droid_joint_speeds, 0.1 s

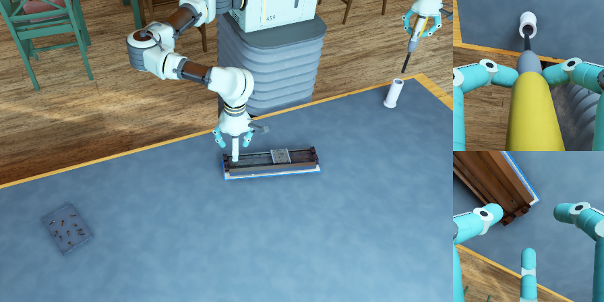R joints 88 57 -92 104 -125 106 -87, 480 -327 140, 1 0 -100, 18 -98 0, 60, tips 0 -38 147, 33 19 147, -33 19 147. L joints 134 72 -115 122 -112 120 -43, 357 371 291, 0 0 -100, 64 -77 0, 25, tips 0 23 132, 17 -10 132, -16 -9 132. Torso joints 334. Base. Camera 1216 -636 986, -63 24 -73, 36 93 0

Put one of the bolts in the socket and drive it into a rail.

[0.00, 0.00, 0.00, 0.00, 0.00, 0.00, 0.00, 0.58, 0.000, 0.000, 0.000, 0.000, 0.000, 0.000, 0.000, 0.000, 0.000, 0.05, 0.00, 0.01, -0.03, 0.00, 0.08, -0.06, 0.93, 0.000, 0.000, 0.000, 0.000, 0.000, 0.000, 0.000, 0.000, 0.000, 0.000, 0.000, 0.000, 0.00]
